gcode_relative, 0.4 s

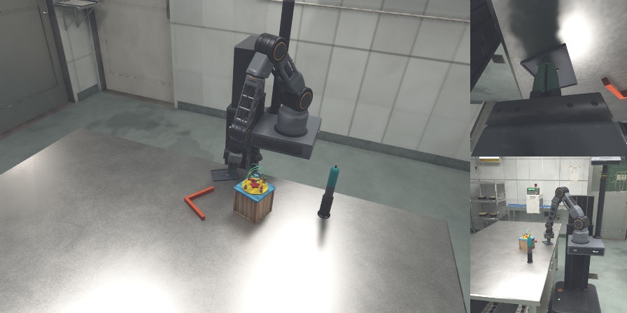R -120 -302 28, -12 -4 -99, 31 -95 0, 2. Base. Camera 270 -1441 872, -27 80 -54, 94 35 5

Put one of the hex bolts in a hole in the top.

G91 G1 X-11.5 Y6.5 Z0.2 A-0.1 B-0.1 C-9.9 S0.5
